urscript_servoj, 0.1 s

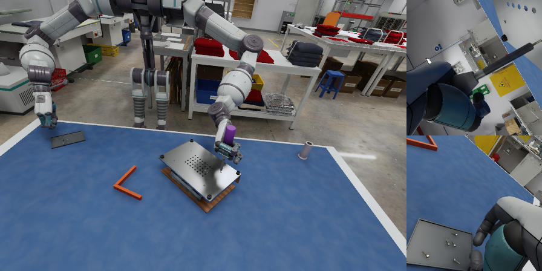R joints 16 60 -32 113 40 -49 24, 546 -329 837, 0 -1 -100, 95 31 0, 0, tips 24 43 133, 27 74 135, 9 54 93. L joints 57 63 -79 87 -44 -44 40, 800 572 994, 65 76 -6, -76 65 -3, 0, tips 48 -74 129, 29 -47 86, 7 -47 84. Torso joints 567. Base. Camera 1327 406 1461, -80 2 -60, -5 99 10
servoj([0.2764, 1.0496, -0.5641, 1.9737, 0.6923, -0.8570, 0.4161]) # right
rq_move(254) # right
set_thumb([0.024, 0.043, 0.133]) # right
set_index([0.027, 0.074, 0.135]) # right
set_middle([0.009, 0.054, 0.093]) # right
servoj([1.0023, 1.1055, -1.3792, 1.5218, -0.7607, -0.7657, 0.6936]) # left
rq_move(255) # left
set_thumb([0.048, -0.074, 0.129]) # left
set_index([0.029, -0.047, 0.086]) # left
set_middle([0.007, -0.047, 0.084]) # left
set_torso([0.567])
set_base([0.000, 0.000, 0.0000])

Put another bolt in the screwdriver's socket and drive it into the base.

rq_move(253) # right
set_index([0.027, 0.073, 0.135]) # right
set_middle([0.009, 0.054, 0.092]) # right
servoj([1.0017, 1.1040, -1.3784, 1.5206, -0.7543, -0.7612, 0.6941]) # left
set_thumb([0.046, -0.078, 0.128]) # left
set_index([0.031, -0.057, 0.071]) # left
set_middle([0.008, -0.058, 0.073]) # left
